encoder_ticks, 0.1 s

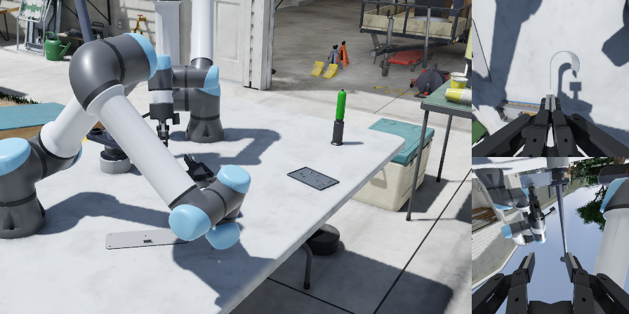R joints 4 44 87 23 60 -4, 400 -141 180, -85 45 28, -44 -89 10, 50. L joints 54 -3 140 156 93 97, 212 11 111, 25 -23 -94, -65 68 -34, 0. Camera 1243 -1134 758, -51 76 -40, 83 56 2
2091,2551,3042,2305,2725,2004,50,2660,2009,3641,3826,3111,3149,0

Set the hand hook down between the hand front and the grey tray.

2154,2578,2983,2295,2762,1980,50,2664,2005,3660,3894,3120,3058,0
